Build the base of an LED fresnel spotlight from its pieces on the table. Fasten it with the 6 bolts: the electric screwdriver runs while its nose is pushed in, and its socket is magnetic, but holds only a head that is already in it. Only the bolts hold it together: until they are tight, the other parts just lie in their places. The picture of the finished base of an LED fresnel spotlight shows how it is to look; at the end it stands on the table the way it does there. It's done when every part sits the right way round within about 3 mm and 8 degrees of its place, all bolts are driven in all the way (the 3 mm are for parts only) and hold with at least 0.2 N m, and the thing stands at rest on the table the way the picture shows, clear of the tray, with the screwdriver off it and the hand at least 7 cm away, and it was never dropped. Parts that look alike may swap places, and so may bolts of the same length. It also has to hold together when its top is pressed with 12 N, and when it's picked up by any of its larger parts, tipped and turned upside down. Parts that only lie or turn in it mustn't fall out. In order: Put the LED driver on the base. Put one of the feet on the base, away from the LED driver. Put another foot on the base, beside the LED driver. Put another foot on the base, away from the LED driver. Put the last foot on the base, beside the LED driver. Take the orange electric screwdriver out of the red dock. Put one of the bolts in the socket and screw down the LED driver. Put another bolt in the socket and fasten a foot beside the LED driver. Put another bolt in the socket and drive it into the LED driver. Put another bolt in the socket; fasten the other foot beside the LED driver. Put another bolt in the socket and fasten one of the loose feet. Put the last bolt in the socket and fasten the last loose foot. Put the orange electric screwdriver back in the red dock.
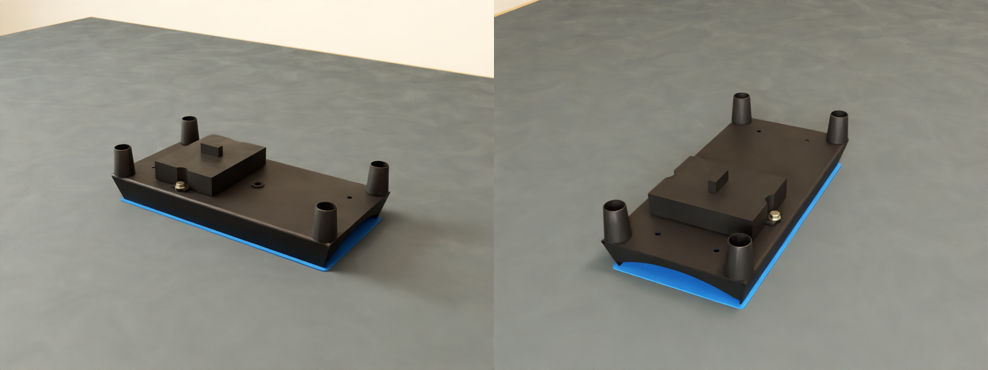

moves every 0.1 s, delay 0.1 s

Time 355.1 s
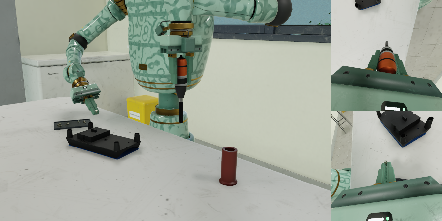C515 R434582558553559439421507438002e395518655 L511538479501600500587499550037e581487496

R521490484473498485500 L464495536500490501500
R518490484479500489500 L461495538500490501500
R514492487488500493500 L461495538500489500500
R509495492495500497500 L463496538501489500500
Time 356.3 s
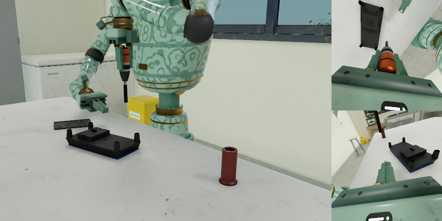C515 R444577549563522426424499435002e414535656 L465534527501600499554500584037e524499486

L463499539500489500500
L463501538501489500500
L467505534501490501500e460505522
L472510530501491501500
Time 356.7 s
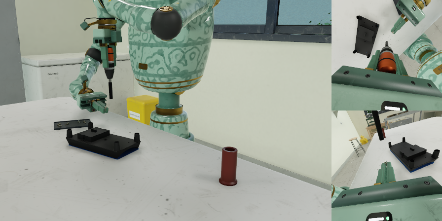C515 R444577549563522426424500435002e414535656 L450535543502600499541500591037e502497493

L480512521501493501500
L489509511
L497506505501498501500
hold
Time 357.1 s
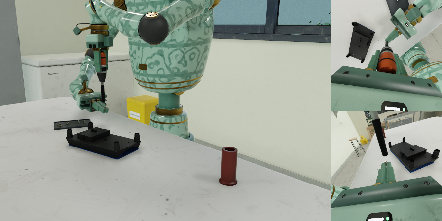C515 R444577549563522426424499435002e414536656 L443540551501600500534500594037e492501501

L500499500
hold
hold
hold
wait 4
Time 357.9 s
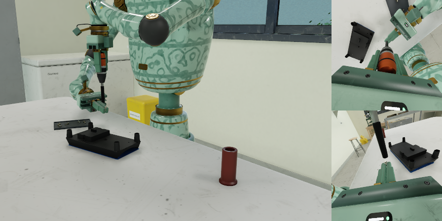C515 R444577549563522426424499435002e414536656 L443540551501600500533500594037e493502501

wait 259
R500499500
R499498501
R498496501
R497493501
R497492501
R497493502
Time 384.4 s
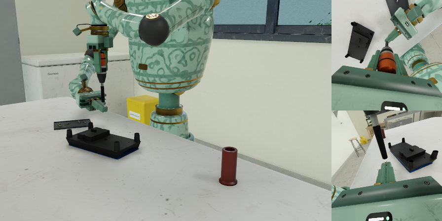C515 R443576550563522426424500435002e413535656 L443540551501600500533500594037e493502501

R497494502
R499495501
R501496501
R501497501
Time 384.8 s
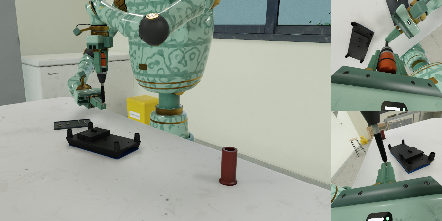C515 R442573550563522426424499435002e411534657 L442540551501600500533500594037e493502501

R500497500
R500496499
R500495499
R500495500
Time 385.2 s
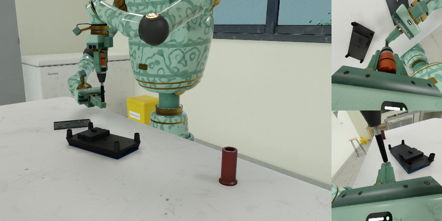C515 R442572550563522426424500435002e411533658 L442540551501600500533500595037e492501501

R500495500
R500495499
hold
R500496500
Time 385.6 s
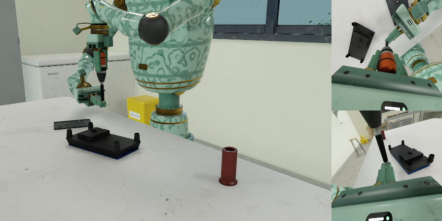C515 R442571550563522426424499435002e410533658 L442539551500600500533500595037e492501501

R500496501499500499500
R501497501498500498500
R501497500497500498500
R501498500496500497500
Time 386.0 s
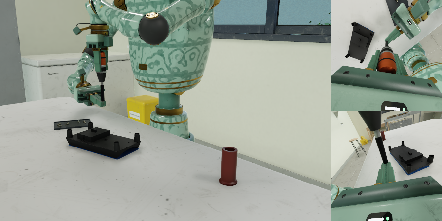C515 R442571550564521426424500435002e410533658 L442539551501600500533500594037e492501501

R501497500495500495500
R501497500495500495500
R501497499494500495500
R501497499495500496500
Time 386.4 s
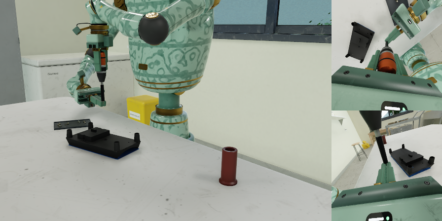C515 R442571550564514425424500435002e413535658 L442539551501600500533500595037e492501501

R501498500496500496500
hold
R501499500
hold
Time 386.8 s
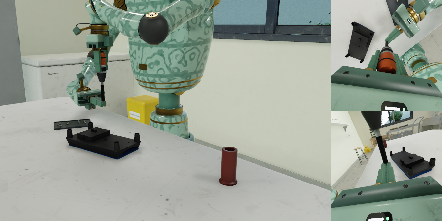C515 R442571550565507424424500435002e416537657 L442539551501600500533500595037e492501501

hold
R501498500499500500500
hold
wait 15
R501499500500500500515
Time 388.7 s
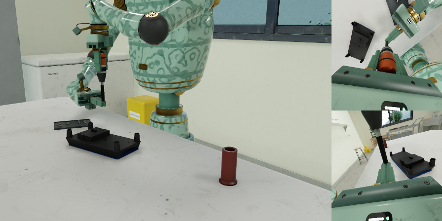C515 R442571550565507424424500435002e416537656 L442539551501600500533500595037e492501501

R501499500500500500513
R500498500
hold
hold
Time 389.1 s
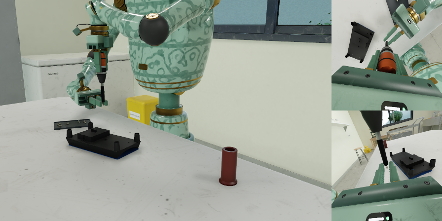C515 R443570550565506424424500435015e416537656 L443540551501600500533500594037e493502501

hold
hold
hold
hold
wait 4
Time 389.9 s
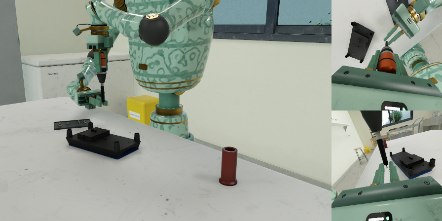C515 R442570550565507424424500435015e416537656 L443540551501600500533500594037e493502501

hold
hold
hold
hold
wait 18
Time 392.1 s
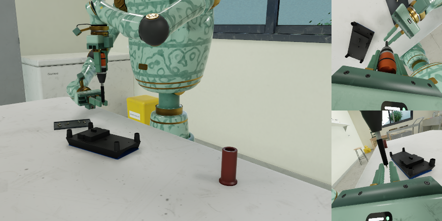C515 R442570550565507424424500435015e416537656 L443540551501600500533500594037e493502501

hold
hold
hold
hold
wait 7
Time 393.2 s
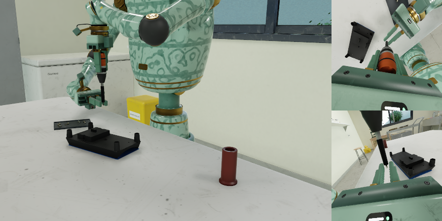C515 R442570550565507424424500435015e416537656 L443540551501600500533500594037e493502501

hold
hold
hold
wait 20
R499500502 L500496499
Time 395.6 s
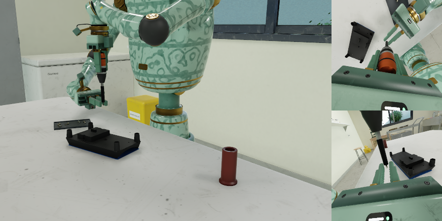C515 R442570550565507424424500435015e416537656 L443540551501600500533500594037e493502501

R498501504 L500492496
R495502507501501498500 L498488486
R491503510502504496503 L496485475
R489503509506510491500 L494488464e512496490
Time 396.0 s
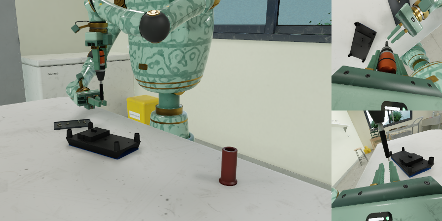C515 R441571552564506423423502436016e416537658 L442537547501600500533500594037e493499500

R488503507512518483495 L491495453
R489502504515524477500 L491503449
R489502503517528473500 L491508448
R488502503517529470500 L492513450
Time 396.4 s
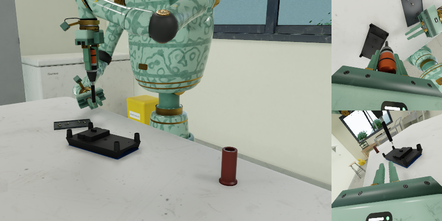C515 R436572554542507410413533462013e421538667 L438536527501600501533499594037e499499496

R488502503516529468500 L492517451e509518505
R488502504514527467500 L493521457
R489503505513526467503 L494526465
R490504505512525466500 L496526476
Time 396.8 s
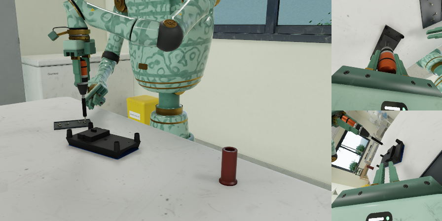C515 R430574556509516402433574506013e430539676 L434544507501600501533499594036e503506497

R491504505511523466494 L498518489
R492504505511521467500 L499508497
R493504506511520467500 L499502500
R493504506512518467500
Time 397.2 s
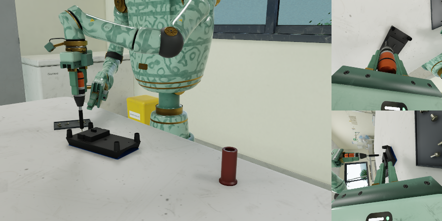C515 R426576558489533406483592535009e434539679 L433551503501600500533499594036e503511500

R494505506512516468500
R495506506513514469500e490499494
R496506506515513470500
R497506506518511472500
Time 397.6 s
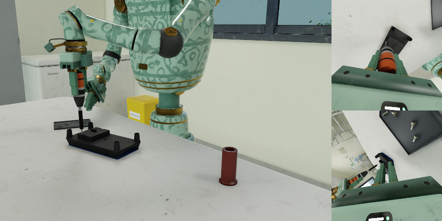C515 R424578561489555417536580548009e431538678 L433551503501600500533500594036e503511500

R497506507520510474500
R497507507522509477500
R497507507524508480500
R496507508526507485500
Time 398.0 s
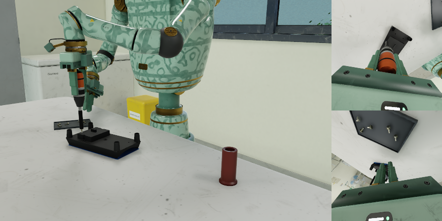C515 R423581564502578438568545559009e424538672 L433551503501600500533500594036e503511500

R496508509528507489500
R496509509529507495500
R496508508529507501500
R496508507527506505500
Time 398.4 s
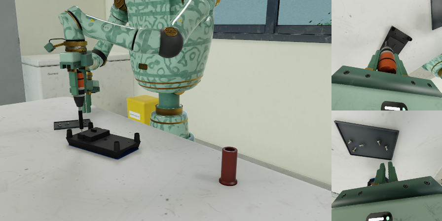C515 R421584568509596472579510561009e417537657 L433551503501600500533500594036e503511500

R496509506522504507500
R497510504515502506500
R499509502508501504500
R500505501503501502500
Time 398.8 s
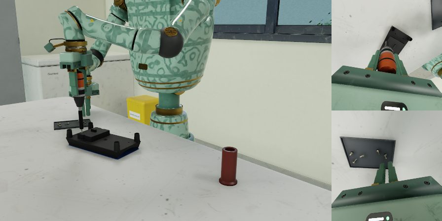C515 R420588569501600499582500558009e416537643 L433551503501600500533500594036e503511500

R500502501
hold
hold
hold
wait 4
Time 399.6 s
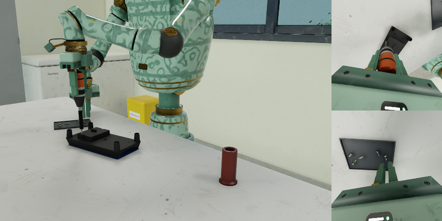C515 R420589570500600501582500557009e416537642 L433551503501600500533500594036e503511500

hold
hold
hold
hold
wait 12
